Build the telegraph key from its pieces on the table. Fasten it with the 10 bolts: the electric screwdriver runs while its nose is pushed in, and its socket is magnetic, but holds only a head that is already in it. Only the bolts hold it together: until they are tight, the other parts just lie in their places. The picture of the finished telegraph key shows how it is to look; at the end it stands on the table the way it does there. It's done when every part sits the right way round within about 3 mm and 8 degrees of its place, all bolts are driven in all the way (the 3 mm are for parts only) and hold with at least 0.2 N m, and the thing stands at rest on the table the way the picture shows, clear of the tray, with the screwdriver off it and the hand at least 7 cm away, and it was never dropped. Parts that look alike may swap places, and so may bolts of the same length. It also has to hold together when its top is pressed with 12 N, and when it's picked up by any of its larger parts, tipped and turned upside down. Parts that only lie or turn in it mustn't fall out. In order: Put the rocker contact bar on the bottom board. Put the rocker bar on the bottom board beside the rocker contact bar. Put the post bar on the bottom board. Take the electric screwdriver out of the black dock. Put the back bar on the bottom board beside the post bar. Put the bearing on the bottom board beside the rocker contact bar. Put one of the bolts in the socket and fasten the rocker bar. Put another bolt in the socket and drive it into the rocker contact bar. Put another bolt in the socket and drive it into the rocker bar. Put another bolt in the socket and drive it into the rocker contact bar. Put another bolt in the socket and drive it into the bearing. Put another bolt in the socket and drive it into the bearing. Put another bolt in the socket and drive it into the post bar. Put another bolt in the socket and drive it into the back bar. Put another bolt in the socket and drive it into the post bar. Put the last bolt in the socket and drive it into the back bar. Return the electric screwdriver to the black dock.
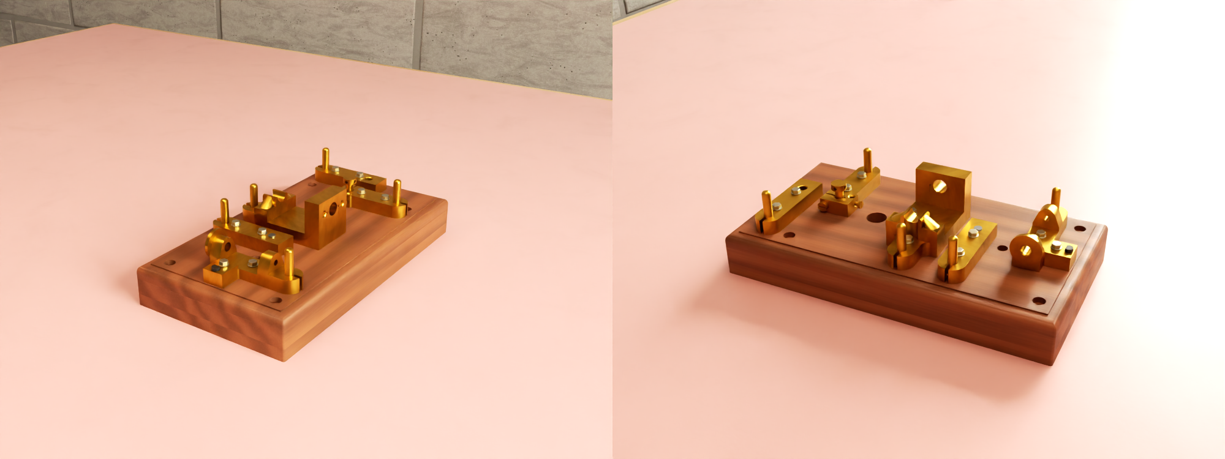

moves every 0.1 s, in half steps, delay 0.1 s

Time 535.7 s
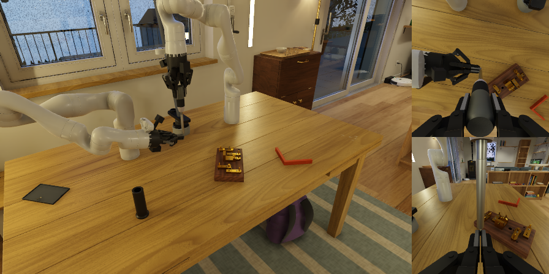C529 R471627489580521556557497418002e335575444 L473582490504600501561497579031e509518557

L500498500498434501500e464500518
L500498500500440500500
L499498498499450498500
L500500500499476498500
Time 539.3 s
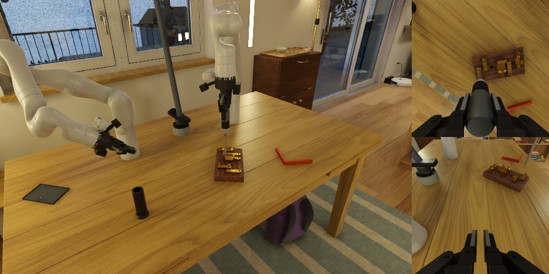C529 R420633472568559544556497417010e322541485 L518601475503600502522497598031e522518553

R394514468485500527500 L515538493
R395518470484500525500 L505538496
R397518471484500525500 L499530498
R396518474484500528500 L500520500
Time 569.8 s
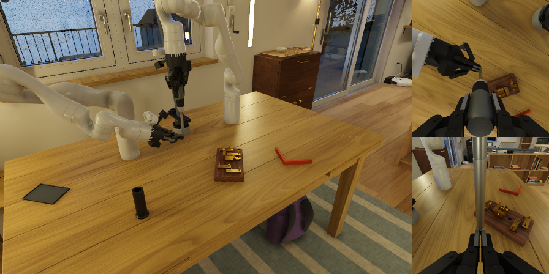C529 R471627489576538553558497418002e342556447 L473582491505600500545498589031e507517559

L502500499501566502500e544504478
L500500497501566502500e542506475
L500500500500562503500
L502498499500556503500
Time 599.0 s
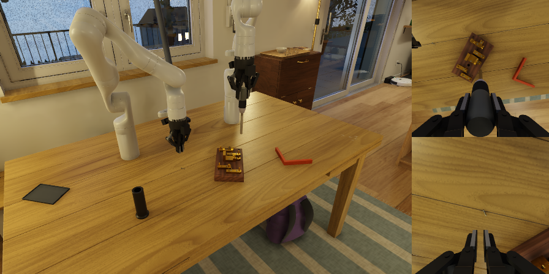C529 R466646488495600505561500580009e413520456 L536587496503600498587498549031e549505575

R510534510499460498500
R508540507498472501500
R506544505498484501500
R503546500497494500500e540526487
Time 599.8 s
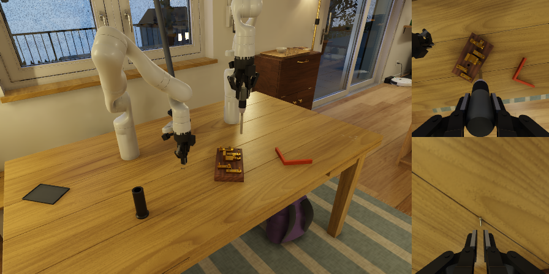C529 R469662489493600501531502595009e429532448 L536587496503600498587498549031e549505575

R499504498
hold
hold
hold
hold
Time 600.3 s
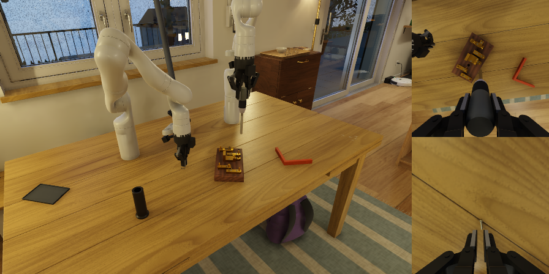C529 R469664489493600500531502595009e430533448 L536587496503600498587498549031e549505575

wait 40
R500502500
R500508500500498500500
R501514502500494500500
R501518502500494500500
R501518502500496500500
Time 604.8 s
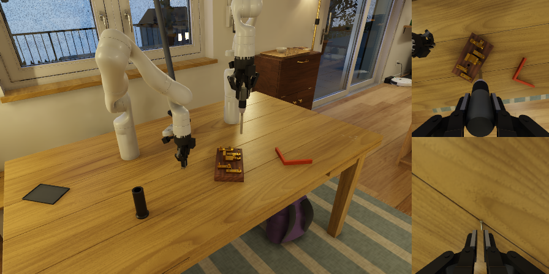C529 R469666489493600500529502596009e431534447 L536587496503600498587498549031e549505575

R501514502
R501510502
R500510500
R498510501
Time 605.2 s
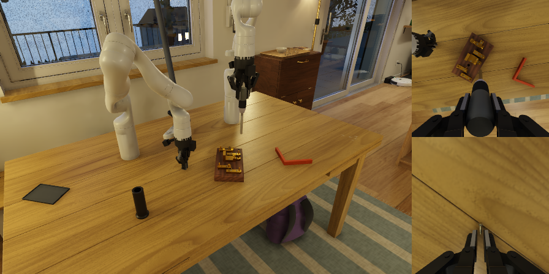C529 R469669489493600500528502596009e434536447 L536587496503600498587498549031e549505575

R500506500
R500506500
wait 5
R500506500500500500491
hold
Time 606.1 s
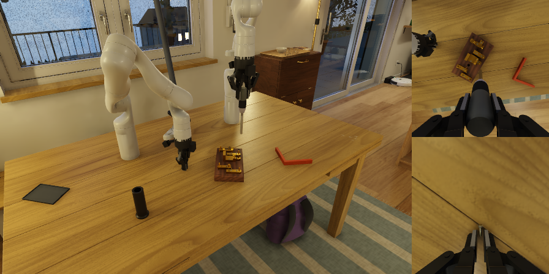C529 R469670489493600500528502596009e435537446 L536587496503600498587498549031e549505575

hold
hold
hold
hold
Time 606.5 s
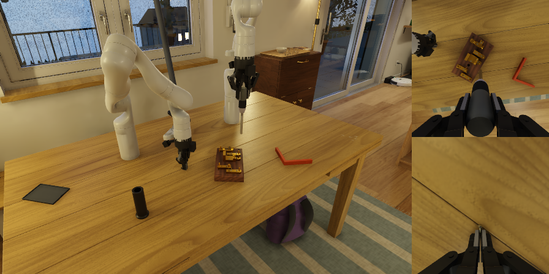C529 R469670489494600500527502596002e435537446 L536587496503600498587498549031e549505575

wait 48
R499504498
R500500500
R499494498
R500480497
R502464499
R503452500503504500500
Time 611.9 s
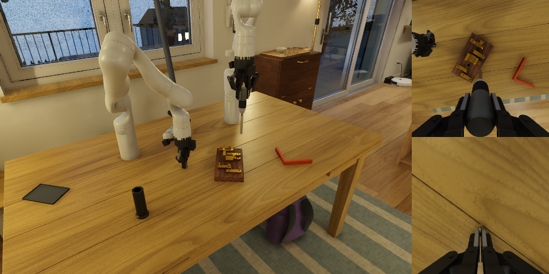C529 R469667489494600500528502596002e433535447 L536587496503600498587498549031e549505575

R502450499503512500500
R499454496503524500500
R499466498503536500500
R496476498503546500500
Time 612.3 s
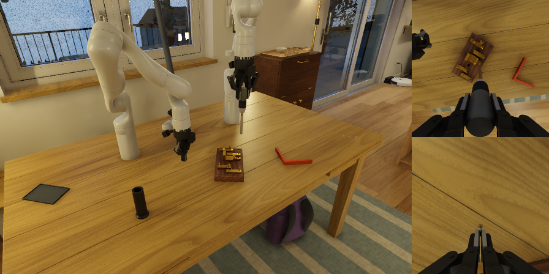C529 R469657489494600502540500592002e425528450 L536587496503600498587498549031e549505574

R498484497500552500500
R496488495500556500500
R498490497500556500500
R498490497502556499500
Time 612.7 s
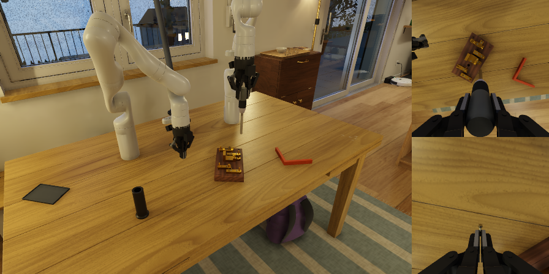C529 R468654489495600504572500570002e422522456 L536587496503600498587498549031e549505574

R496490498502556499500
R496490498500554500500
R496490498500554500500e492480526
R498490497500556500500
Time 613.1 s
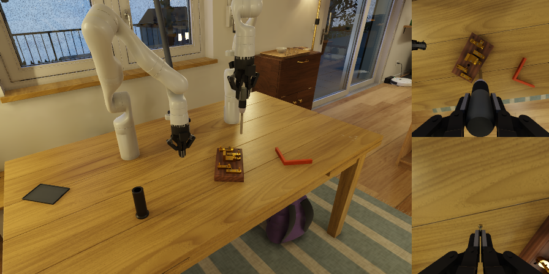C529 R468652490498600506594500535002e420517462 L536587496503600498587498549031e549505574

R498490497500556500500
R498490497500554500500
R496490495500554500500
R498490497502554499500
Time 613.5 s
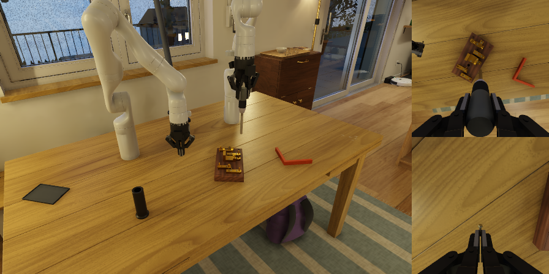C529 R468649490500600506600500493002e418512468 L536587496503600498587498549031e549505574

R496490498504552499500
R495490496508546497500
R495490496512536493500
R493490498520528490500
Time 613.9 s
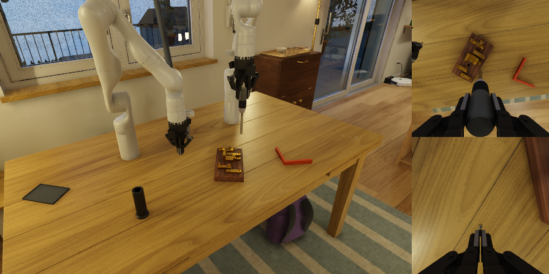C529 R468647489505599509591499458002e415509473 L536587496503600498587498549031e549505574

R494490499527520486500
R495488496531514481500
R495488494531510478500
R495488496531510478500
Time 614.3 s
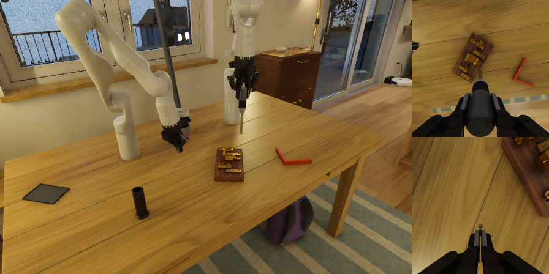C529 R467644489519595526583499445002e400512466 L536587496503600498587498549031e549505575

R495486496531510478500
R496486495530510477500
R496486495529510475500
R495486496529510475500
